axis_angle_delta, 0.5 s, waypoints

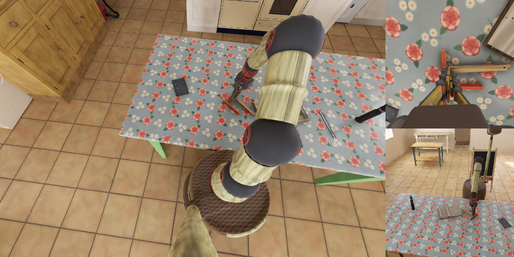R 520 -291 821, 9 3 -100, -91 -41 -9, 0. Base. Camera 33 169 1639, 38 -13 -91, -31 -95 0

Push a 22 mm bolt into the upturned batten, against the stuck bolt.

position: 0.0 0.0 -0.6; rotation: -0.36 -0.93 0.09 0.7
base: 0.0 0.1 0.0
